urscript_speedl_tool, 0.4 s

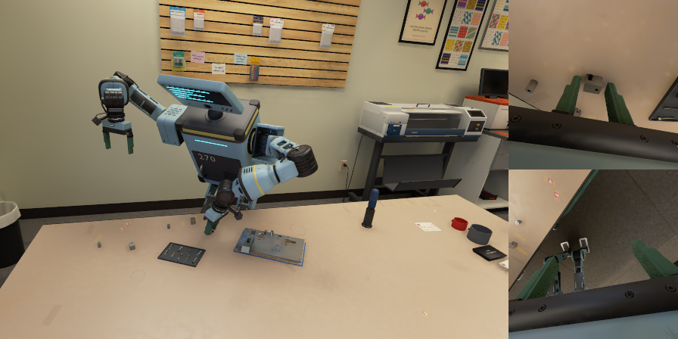R -548 440 1206, 0 100 0, -94 0 35, 110. L -130 709 1043, -29 94 16, -49 0 -87, 37. Base. Camera 731, 3 38 92, 100 -7 0

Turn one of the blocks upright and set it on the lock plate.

speedl(in_tool([0.000, 0.000, 0.000, 0.00, 0.00, 0.00]), a=5) # right
rq_move(0) # right
speedl(in_tool([0.000, -0.002, -0.001, 0.02, 0.00, -0.01]), a=5) # left
rq_move(216) # left
set_base([0.000, 0.000, 0.000])
